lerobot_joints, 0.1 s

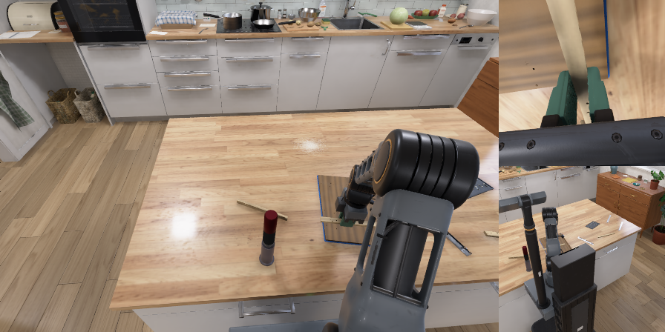R joints 25 34 109 0 37 76, 458 -183 80, 0 0 -100, -98 19 0, 16. Torso joints 469. Base. Camera 22 161 743, 73 -5 -68, -7 -100 0
{"j1.pos": 24.7, "j2.pos": 33.8, "j3.pos": 108.7, "j4.pos": -0.3, "j5.pos": 37.2, "j6.pos": 76.4, "grip.pos": 17, "t1.pos": 469.2, "forward.pos": 0.0, "left.pos": 0.0, "turn_left.pos": 0.0}

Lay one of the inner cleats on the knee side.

{"j1.pos": 26.1, "j2.pos": 37.9, "j3.pos": 105.5, "j4.pos": -0.3, "j5.pos": 36.4, "j6.pos": 75.0, "grip.pos": 10, "t1.pos": 469.2, "forward.pos": 0.1, "left.pos": 0.0, "turn_left.pos": 0.0}
